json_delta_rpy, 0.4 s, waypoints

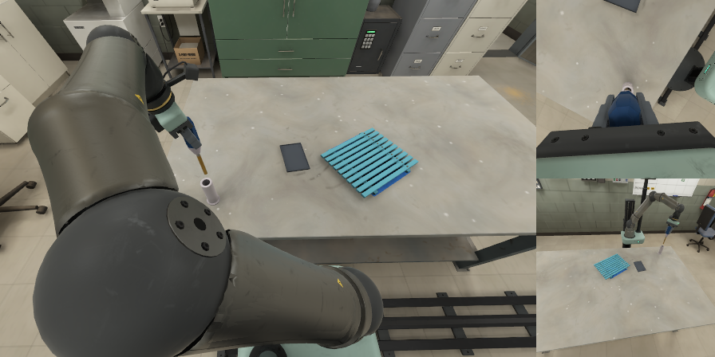R 394 333 300, 15 -21 -97, -83 -56 0, 33. Base. Camera 5 149 674, 57 -1 -82, -2 -100 0

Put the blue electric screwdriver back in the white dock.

{"arm": {"position": {"x": -5.4, "y": 9.8, "z": -7.8}, "rotation": {"roll": 0.2, "pitch": 0.0, "yaw": 0.0}, "grip": 0.21}, "base": {"forward": 0.0, "left": 0.5, "turn_left": 0.0}}
